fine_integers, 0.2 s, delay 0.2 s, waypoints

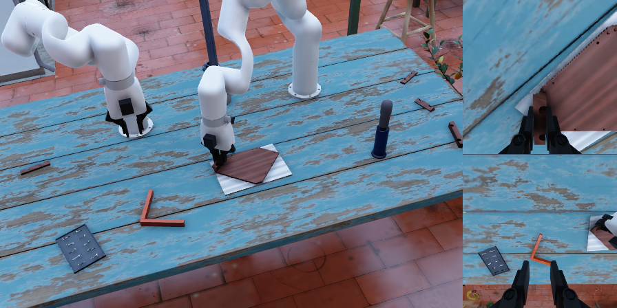R 391 -330 260, 0 0 -100, 0 100 0, 31. L 365 -86 47, 0 1 -100, 66 75 1, 16. Camera 1536 -289 1113, -73 15 -67, 27 96 -7
39138,-32960,25990,21,31398,52,3065,36458,-8620,4663,-11001,-29420,-112,1560

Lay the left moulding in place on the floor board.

39103,-32925,25983,24,31393,50,3065,36458,-8600,4527,-10984,-29433,-68,0
